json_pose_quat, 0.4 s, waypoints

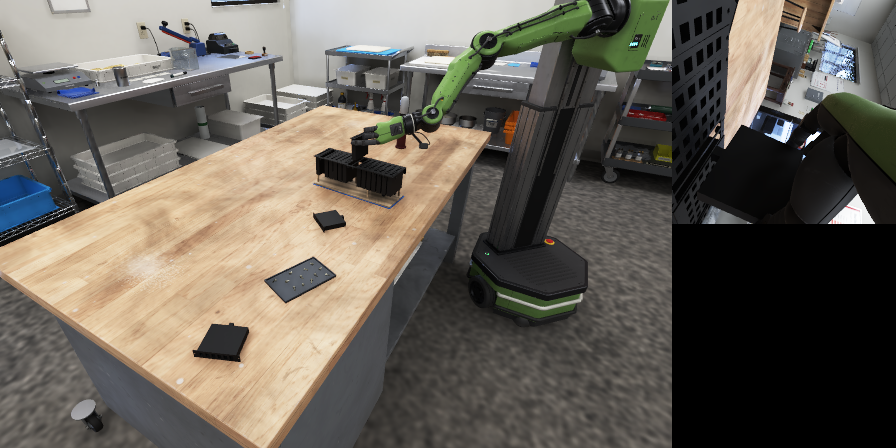R 42 -899 188, -72 -62 -31, 63 -77 5, 49, tips 15 4 125, 15 90 125, 6 45 63, -10 43 56. Base. Camera 1140 -1290 606, -81 22 -54, 27 96 0
{"arm": {"position": [0.042, -0.899, 0.188], "rotation": [0.217, 0.767, 0.259, -0.545], "gripper": 0.049, "thumb": [0.015, 0.004, 0.125], "index": [0.015, 0.090, 0.125], "middle": [0.006, 0.045, 0.063], "ring": [-0.010, 0.043, 0.056]}, "base": [0.000, 0.000, 0.000]}

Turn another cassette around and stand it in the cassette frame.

{"arm": {"position": [0.039, -0.900, 0.178], "rotation": [0.216, 0.777, 0.267, -0.528], "gripper": 0.034, "thumb": [0.017, 0.034, 0.122], "index": [0.017, 0.059, 0.122]}, "base": [0.000, 0.000, 0.001]}
